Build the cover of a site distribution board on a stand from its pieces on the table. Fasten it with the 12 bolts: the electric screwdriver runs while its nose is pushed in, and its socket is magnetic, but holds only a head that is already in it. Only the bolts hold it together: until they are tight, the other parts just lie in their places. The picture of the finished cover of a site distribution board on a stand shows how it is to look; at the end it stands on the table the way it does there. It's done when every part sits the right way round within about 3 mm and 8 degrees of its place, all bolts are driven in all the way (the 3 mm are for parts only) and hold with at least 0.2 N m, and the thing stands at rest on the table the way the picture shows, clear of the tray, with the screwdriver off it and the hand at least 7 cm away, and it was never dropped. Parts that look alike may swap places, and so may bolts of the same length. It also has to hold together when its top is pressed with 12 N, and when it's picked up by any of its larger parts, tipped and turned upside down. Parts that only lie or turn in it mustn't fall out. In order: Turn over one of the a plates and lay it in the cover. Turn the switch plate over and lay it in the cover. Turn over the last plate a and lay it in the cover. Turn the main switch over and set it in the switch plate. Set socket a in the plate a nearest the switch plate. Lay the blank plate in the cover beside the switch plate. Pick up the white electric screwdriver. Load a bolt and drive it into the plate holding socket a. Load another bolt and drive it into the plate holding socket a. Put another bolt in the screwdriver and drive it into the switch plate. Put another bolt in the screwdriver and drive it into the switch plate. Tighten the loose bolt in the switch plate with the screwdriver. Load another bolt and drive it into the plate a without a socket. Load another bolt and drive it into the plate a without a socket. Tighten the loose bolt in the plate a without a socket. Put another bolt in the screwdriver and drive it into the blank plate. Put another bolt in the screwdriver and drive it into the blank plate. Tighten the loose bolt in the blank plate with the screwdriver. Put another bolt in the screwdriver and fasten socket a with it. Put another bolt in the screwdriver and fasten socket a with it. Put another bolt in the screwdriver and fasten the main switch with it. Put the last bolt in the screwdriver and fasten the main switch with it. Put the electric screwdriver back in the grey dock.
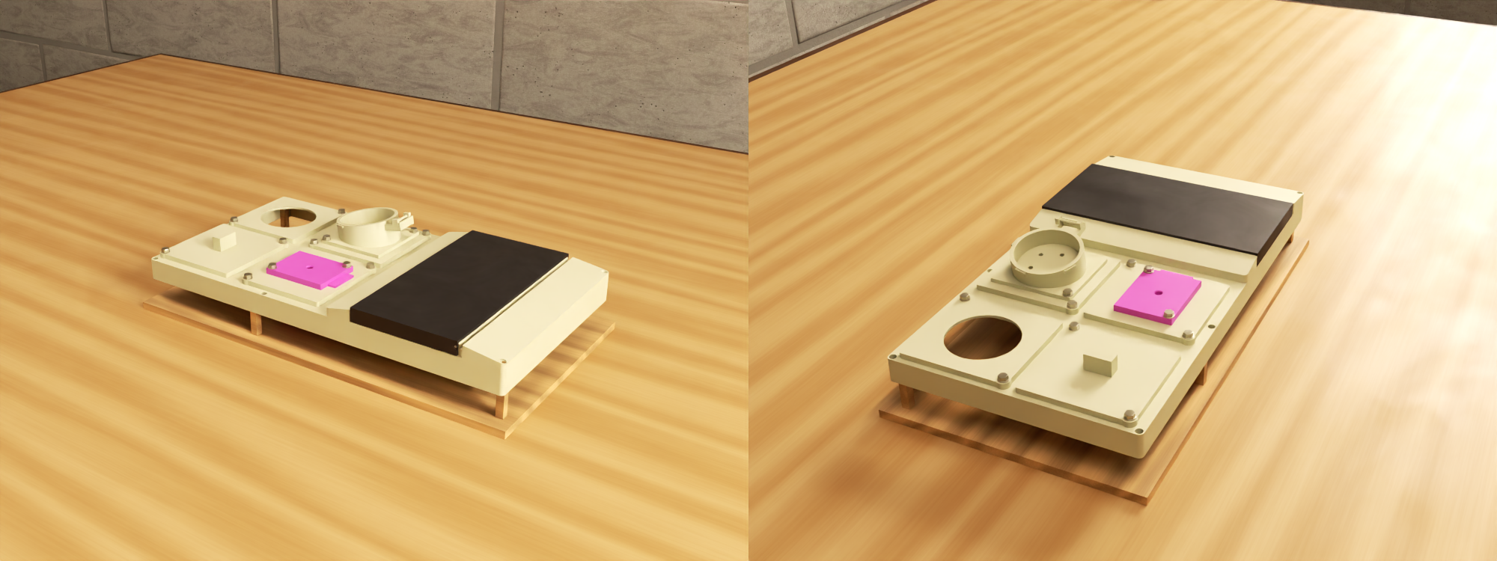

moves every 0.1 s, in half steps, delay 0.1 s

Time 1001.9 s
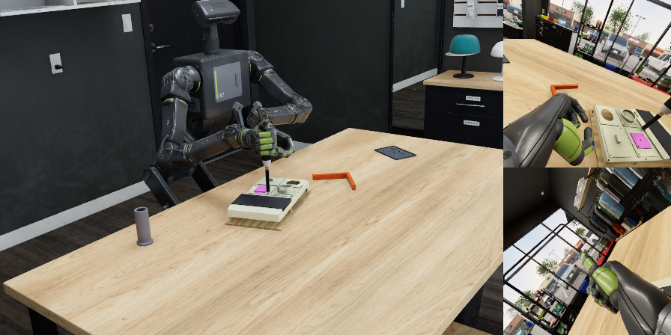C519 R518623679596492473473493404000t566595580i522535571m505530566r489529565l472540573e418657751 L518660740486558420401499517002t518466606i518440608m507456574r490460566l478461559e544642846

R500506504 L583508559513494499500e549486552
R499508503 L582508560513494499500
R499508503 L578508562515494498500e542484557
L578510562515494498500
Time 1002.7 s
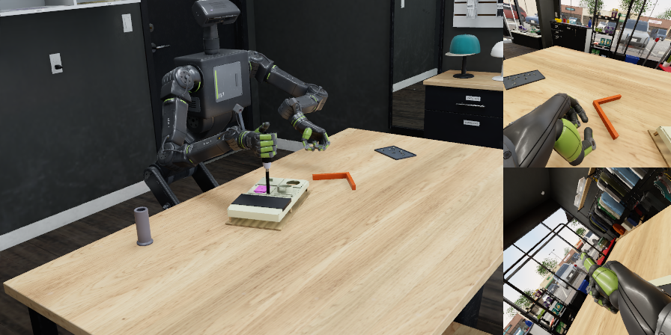C519 R518625679596493474473493404000t566595580i522535571m505530566r489529565l472540573e418658751 L553665765494574433400498507002t518466606i518440608m507456574r490460566l478461559e561635871

L579506560515492498500
R498504501 L582506560515494498500
L581510556513494499500e517476551
R497506502 L583510555513494499500
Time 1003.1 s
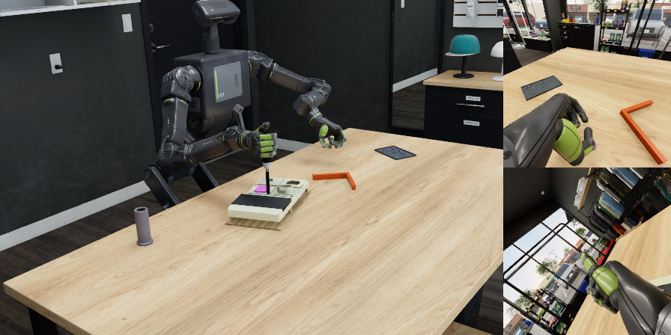C519 R518625679596493474473493404000t566595580i522535571m505530566r489529565l472540573e418658751 L571667778498581442400499502002t518466606i518440608m507456574r490460566l478461559e565630882

L580508554515494498500
L581508556515494498500
R499506503 L580508554513494499500e509478534
R499508503 L579510557513494499500
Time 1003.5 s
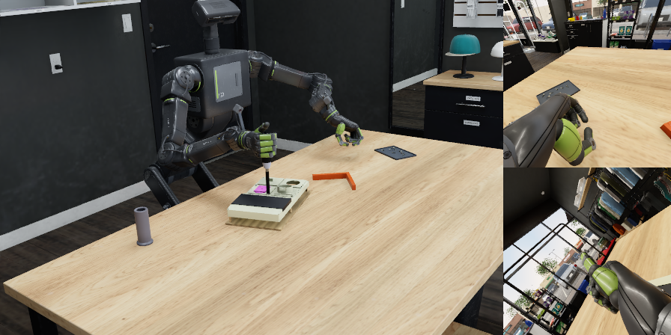C519 R518625679596493474473493404000t566595580i522535571m505530566r489529565l472540573e418658752 L589670790501587451400500497002t518466606i518440608m507456574r490460566l478461559e567626891

L579512560515494498500
L577512561515492498500
R498508501 L576510559515492498500e504482521
L575510557513494499500
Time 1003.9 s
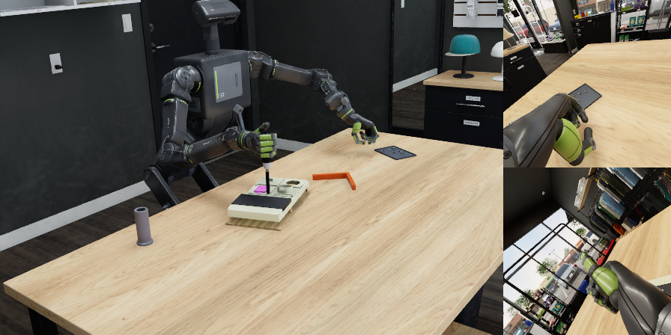C519 R518625679596493474473492404000t566595580i522535571m505530566r489529565l472540573e418658752 L605673802504591459400501493002t518466606i518440608m507456574r490460566l478461559e568624896

R497508499 L579514560514494496500
R497510499 L572514557514494496500
L563508548512494497500
L547500534509496499500
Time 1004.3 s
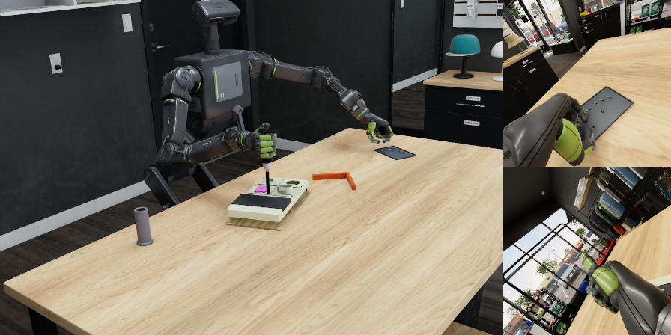C519 R518626679596493474473492404000t566595580i522535571m505530566r489529565l472540573e418659752 L623677816507595471401504488002t518466606i518440608m507456574r490460566l478461559e568621899

L530498522506496499500e502490496
R498510501 L513498510
hold
hold
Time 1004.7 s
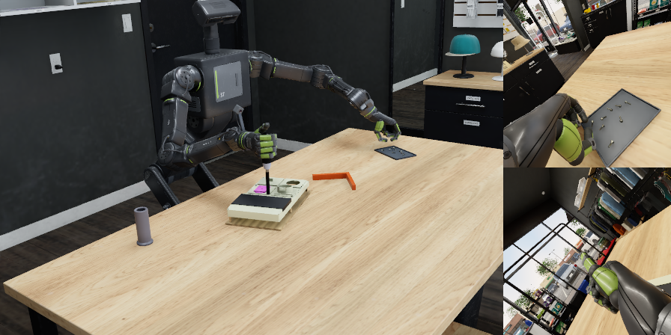C519 R518626679596493474473492404000t566595580i522535571m505530566r489529565l472540573e418658752 L629677820508596474401505487002t518466606i518440608m507456574r490460566l478461559e568620899

R497510499i500502494m500504494l500500498
hold
hold
Rm500504493
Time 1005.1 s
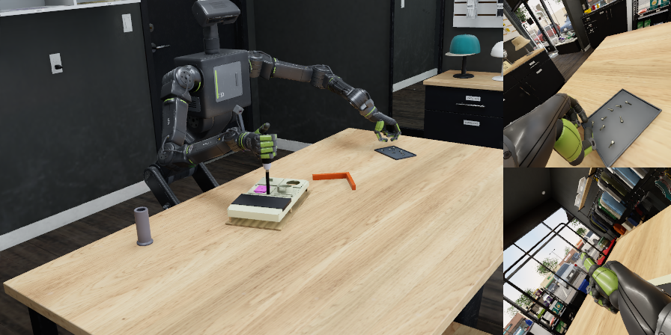C519 R518626679596493474473492404000t566595580i522534571m505530566r489529565l472540572e418658752 L629677820508596474401505486002t518466606i518440608m507456574r490460566l478461559e568620899

hold
hold
hold
hold
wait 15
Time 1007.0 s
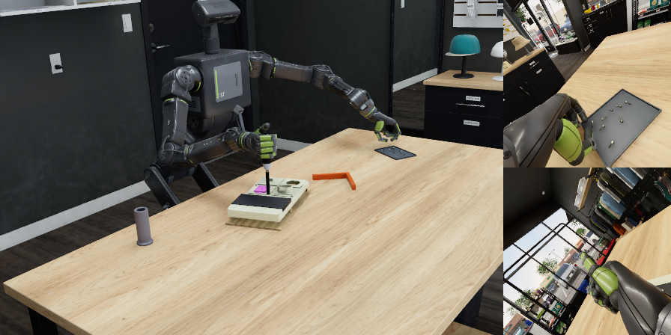C519 R518626679596493474473492404000t566595580i522534571m505530566r489529565l472540572e418658752 L629677820508596474401505486002t518466606i518440608m507456574r490460566l478461559e568620899

hold
hold
hold
hold
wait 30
